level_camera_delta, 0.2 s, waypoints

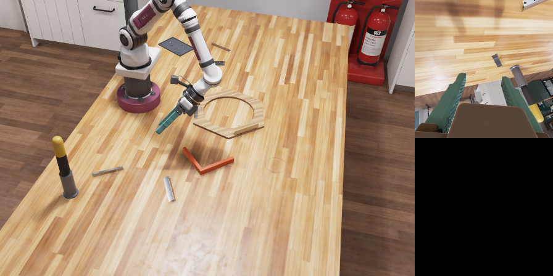R -133 982 1159, -68 70 -21, -6 -35 -94, 56. Camera 1107, 1 66 75, 100 -2 0

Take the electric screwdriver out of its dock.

R460491480494533481500
